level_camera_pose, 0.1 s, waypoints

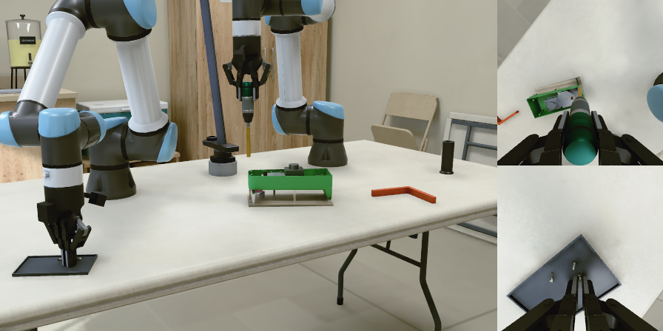R -370 423 1082, 0 100 0, 81 0 -59, 6. L -3 132 1529, 1 100 0, -97 1 24, 33. Camera 452, 0 21 98, 100 0 0
R408606521500600500581500441006 L499533632501600500403501524033

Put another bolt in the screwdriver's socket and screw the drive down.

R408606521500600500581500441008 L490533625500600500403500524023
